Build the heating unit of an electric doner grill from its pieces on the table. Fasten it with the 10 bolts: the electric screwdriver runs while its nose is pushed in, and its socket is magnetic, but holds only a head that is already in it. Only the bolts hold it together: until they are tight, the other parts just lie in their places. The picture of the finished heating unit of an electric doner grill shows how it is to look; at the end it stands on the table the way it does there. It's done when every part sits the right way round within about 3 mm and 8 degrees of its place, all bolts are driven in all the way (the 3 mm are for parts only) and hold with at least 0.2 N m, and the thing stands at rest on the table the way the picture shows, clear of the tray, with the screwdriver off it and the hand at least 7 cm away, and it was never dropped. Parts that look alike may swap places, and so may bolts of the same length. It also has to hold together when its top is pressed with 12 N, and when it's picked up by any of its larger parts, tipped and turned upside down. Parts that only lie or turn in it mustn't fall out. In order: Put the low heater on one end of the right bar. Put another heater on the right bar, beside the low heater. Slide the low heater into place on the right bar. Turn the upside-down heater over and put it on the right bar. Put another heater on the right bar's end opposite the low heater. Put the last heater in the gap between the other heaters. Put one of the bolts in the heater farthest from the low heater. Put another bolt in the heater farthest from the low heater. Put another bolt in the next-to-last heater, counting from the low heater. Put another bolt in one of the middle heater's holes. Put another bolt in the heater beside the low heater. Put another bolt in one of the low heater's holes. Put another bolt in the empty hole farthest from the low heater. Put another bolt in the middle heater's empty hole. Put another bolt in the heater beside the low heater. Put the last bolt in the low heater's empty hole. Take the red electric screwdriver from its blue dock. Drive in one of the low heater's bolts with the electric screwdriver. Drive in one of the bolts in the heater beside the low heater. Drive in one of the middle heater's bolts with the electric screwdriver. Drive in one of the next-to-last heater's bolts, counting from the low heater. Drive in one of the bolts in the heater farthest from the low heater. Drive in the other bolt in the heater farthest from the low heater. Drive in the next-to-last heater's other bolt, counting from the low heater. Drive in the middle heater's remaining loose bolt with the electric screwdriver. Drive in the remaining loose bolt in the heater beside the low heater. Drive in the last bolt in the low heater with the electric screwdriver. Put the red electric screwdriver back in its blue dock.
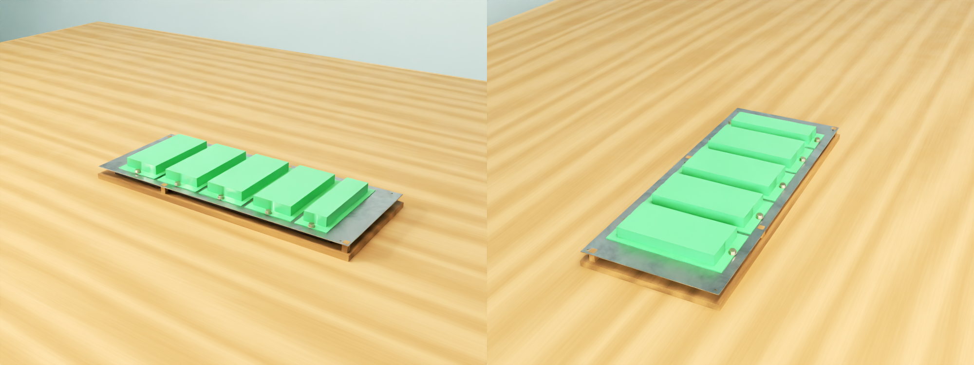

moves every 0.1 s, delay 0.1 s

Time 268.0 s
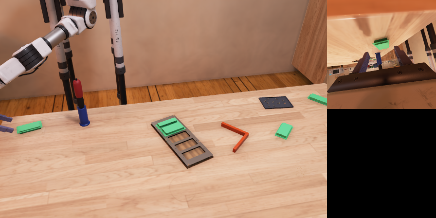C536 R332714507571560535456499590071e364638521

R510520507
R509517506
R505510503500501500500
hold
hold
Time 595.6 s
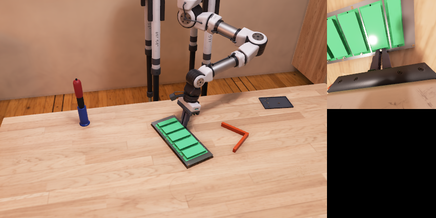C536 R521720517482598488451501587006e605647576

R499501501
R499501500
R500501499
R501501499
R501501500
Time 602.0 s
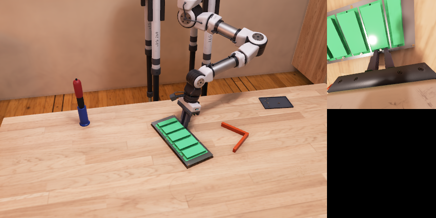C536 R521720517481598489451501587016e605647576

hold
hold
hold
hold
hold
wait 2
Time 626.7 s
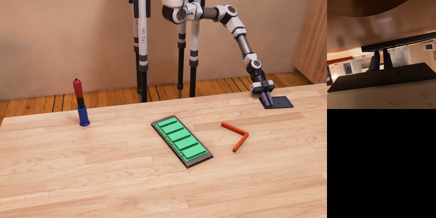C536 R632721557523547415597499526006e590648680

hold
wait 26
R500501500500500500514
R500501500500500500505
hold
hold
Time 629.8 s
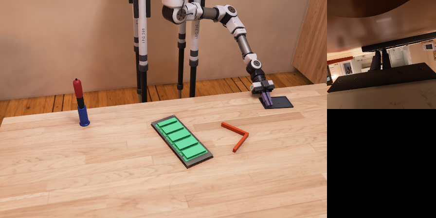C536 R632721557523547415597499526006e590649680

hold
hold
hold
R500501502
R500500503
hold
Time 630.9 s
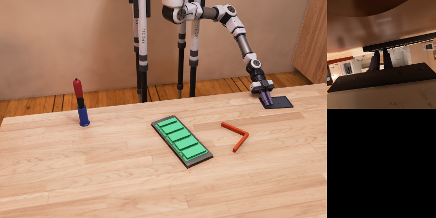C536 R632721558523547415597499526011e589649681

hold
hold
hold
hold
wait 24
R500501500500500501514
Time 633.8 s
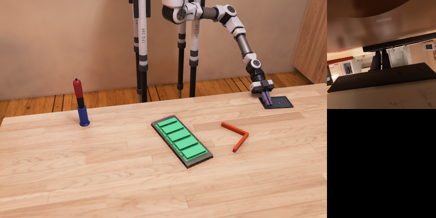C536 R632721558523547415597499526005e589649681

R500501500500500501506
hold
hold
hold
R500500499
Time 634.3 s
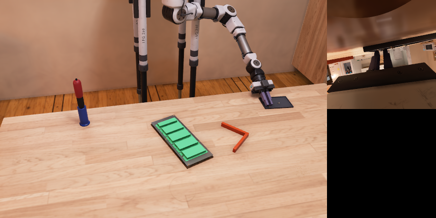C536 R632721558523547415597500526011e589649681

R500500498
R500500497
R500501498
hold
hold
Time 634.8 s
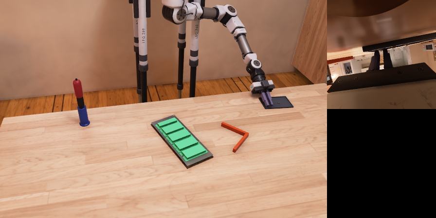C536 R632721558523547415597500526011e590649680

R500501500501500500489
hold
hold
hold
hold
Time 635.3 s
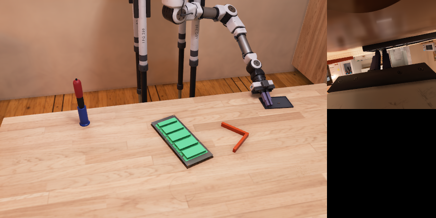C536 R632721558523548415597500526006e590648680

hold
hold
hold
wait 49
R500494499
R499484500
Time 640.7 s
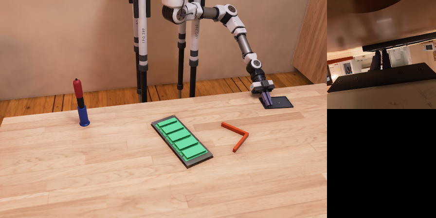C536 R632721558523548415597500526006e590647680

R491475497503495501500
R478473494507489502500
R464481489511483504500e518439469
R456493488514479507500
R451500487516476509500
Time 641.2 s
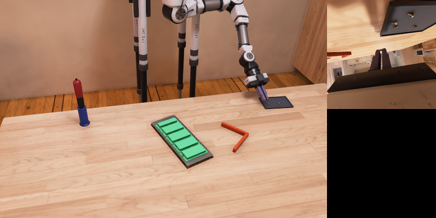C536 R619711554536560428589501545006e597623669

R449502487516475510500e515469432
R448500487515475511500
R446500488514475513500
R444498488512475514500
R443500489511475515500
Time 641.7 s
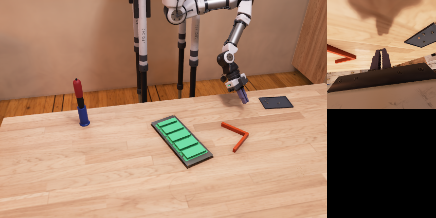C536 R593711548545582464561501579006e602614637

R443501488510475515500
R444500485509475516500
R443499485507475517500
R442497486505475518500e493521462
R440497487503475518500
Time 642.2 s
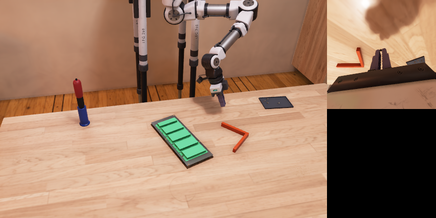C536 R564710542529596494522500598006e600623612

R440498486501475518500
R440499484500475518500e492526475
R440500482498475518500
R441498481497476518500
R443498481495476518500e491527485
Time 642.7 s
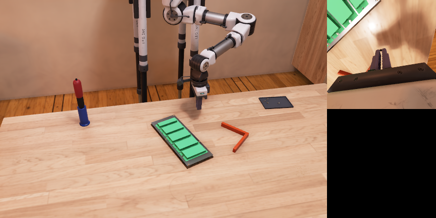C536 R534709533499600499478501598006e595637600

R449501483495478516500
R457507485494480513500
R471513489496487509500
R486518495497494504500
R497515499
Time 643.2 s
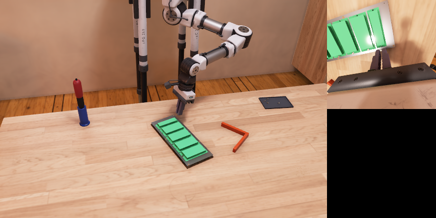C536 R515713527481598489452501587006e592648595

hold
R500501500500500500500
hold
R500500500
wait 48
R500502501
R500505501
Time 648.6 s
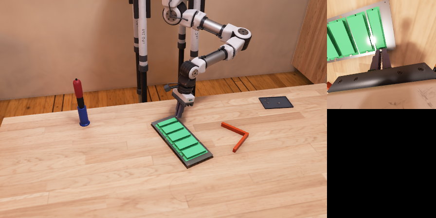C536 R515715527481598488451501587006e592649596

R500508501
R501508500
R501506500
R501503500
R500502499
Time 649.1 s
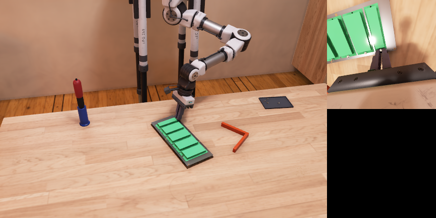C536 R515718527481598488451501587006e592651596

hold
R499502498
R500502498e500497499
R501501500
R502500501
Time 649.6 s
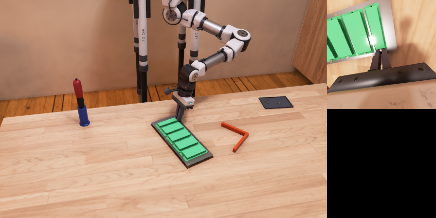C536 R515719527481598488451501587006e591650596

R502500502
R500500502
R499500501
R499500499
R500501498
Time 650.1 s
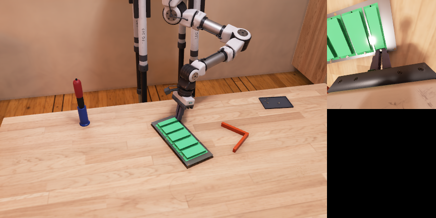C536 R515719527481598488451501587006e591651596

R501502499
R501503500
R501502501
R500502502
hold
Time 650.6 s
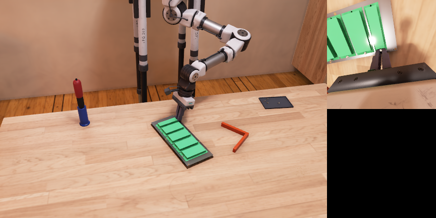C536 R516719527481597488451501587006e592651597

R499502501
R499502500
R500502500
R502502500
R502501501
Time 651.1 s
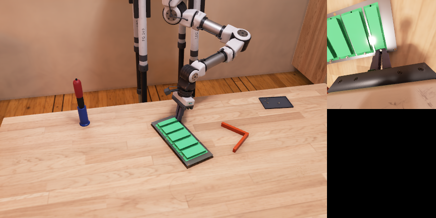C536 R515720527481597488451501587006e591651596

R501501502
R500502502
hold
R499501501
R500502501
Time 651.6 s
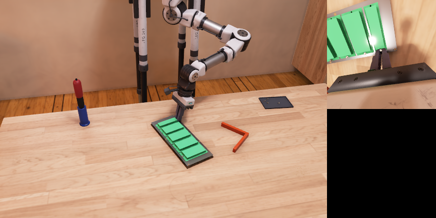C536 R515720527481597488451502587006e592651597

hold
hold
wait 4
R500502501501500500514
R500502501501500500510
hold
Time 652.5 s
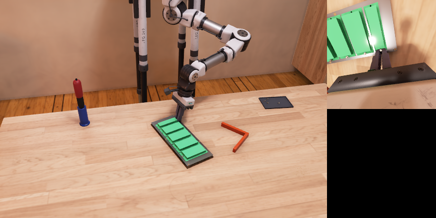C536 R515720527481597488451501587006e591651596

hold
R500501501
hold
hold
hold
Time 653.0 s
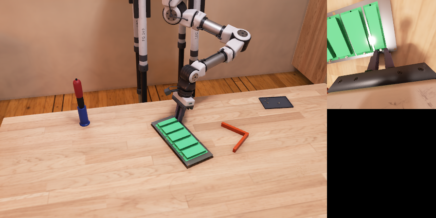C536 R516720527481598488451501587016e591651596

hold
hold
hold
hold
hold
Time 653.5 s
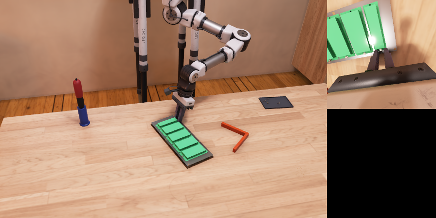C536 R516720527481598488451501587016e591651596

hold
hold
hold
hold
hold
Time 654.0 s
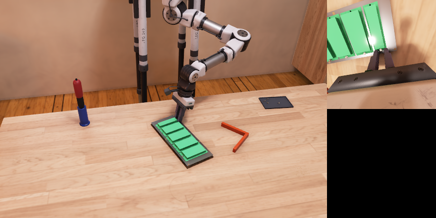C536 R516720527481598489451501587016e591651596

hold
hold
hold
hold
hold
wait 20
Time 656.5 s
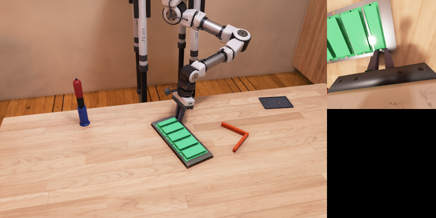C536 R516720527481598489451501587016e591651596

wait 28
R500498500
R502490501
R507481502500498500504
R521476503500492499500
R535476503501484499500e514484523
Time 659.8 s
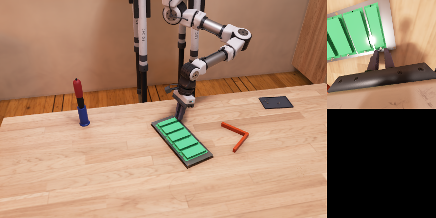C536 R517715528482598488449501586016e593648599

R547483503501477499500
R552491501502472499497
R554496499502470498500e510493527
R553496497503470498500
R554494499503470498507
